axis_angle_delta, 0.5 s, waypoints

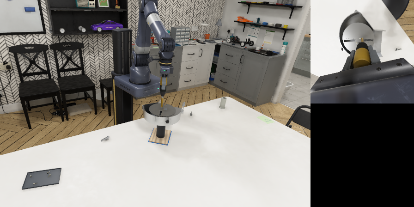R 434 -131 331, -1 -1 -100, -74 68 0, 36. Base. Camera 1184 -895 776, -64 61 -46, 67 74 5

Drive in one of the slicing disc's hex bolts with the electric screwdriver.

position: 0.9 -0.4 1.8; rotation: 0.70 -0.71 -0.03 0.5; gripper: 0.0
base: 0.0 0.0 0.0
